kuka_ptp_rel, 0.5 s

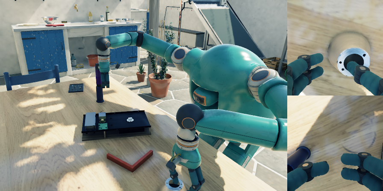R joints 73 103 -39 105 103 -91 -43, 457 -434 133, 0 0 -100, 34 94 0, 16, tips 0 -17 129, 12 16 131, -12 16 131. L joints 87 78 -51 105 -90 94 -30, 508 291 68, -1 -1 -100, 22 -98 1, 36, tips 0 27 145, 12 -27 147, -12 -26 147. Torso joints 361. Base. Camera 891 683 590, -48 -78 -39, -86 52 1

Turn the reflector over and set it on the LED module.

R: PTP_REL {A1 0.32, A2 0.25, A3 0.24, A4 0.00, A5 0.25, A6 -0.30, A7 -0.03}
L: PTP_REL {A1 -0.38, A2 0.15, A3 -1.40, A4 0.36, A5 -0.66, A6 -1.80, A7 0.13}
L: GRIP(36.4)
SET_torso({t1 -2.7})
